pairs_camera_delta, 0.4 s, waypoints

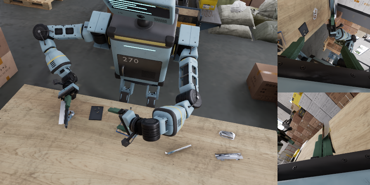R -378 68 1104, 18 70 -70, -83 48 27, 0. L -104 118 932, -72 -11 68, -33 -81 -48, 93. Base. Camera 1007, 8 -74 -67

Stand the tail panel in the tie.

R: position x=+61 y=-1 z=-19 rotation rx=-7.1 ry=-15.7 rz=-1.9 | L: position x=-7 y=+14 z=+7 rotation rx=+6.1 ry=-1.8 rz=+8.1 grip=-16 | base forward=+0 left=+0 turn_left=+0.0
